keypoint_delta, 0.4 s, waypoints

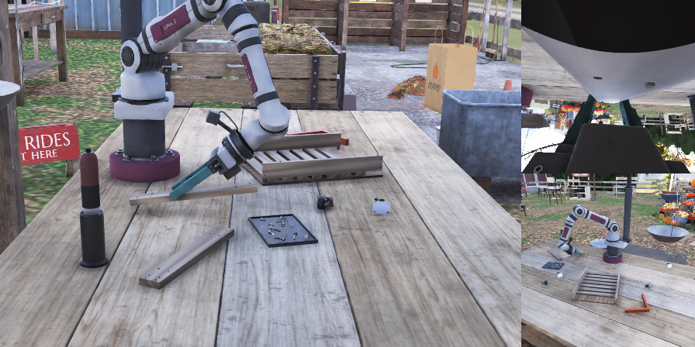R -162 427 1320, -80 60 -3, 1 -4 -100, 37. Camera 475, 1 28 96, 100 -2 0

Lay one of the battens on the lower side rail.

R534471597549508572507513601
